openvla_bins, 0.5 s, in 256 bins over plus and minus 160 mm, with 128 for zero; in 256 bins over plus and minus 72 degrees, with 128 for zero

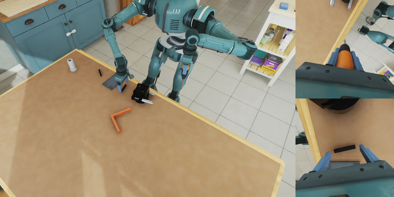R -170 -91 1345, 0 64 77, -39 71 -59, 90. L 212 -163 1076, 0 63 77, 31 -74 60, 35. Base. Camera 1019, 0 -64 -77

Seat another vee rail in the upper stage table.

125 135 141 128 128 128 208 128 128 128 128 128 128 60 128 128 128
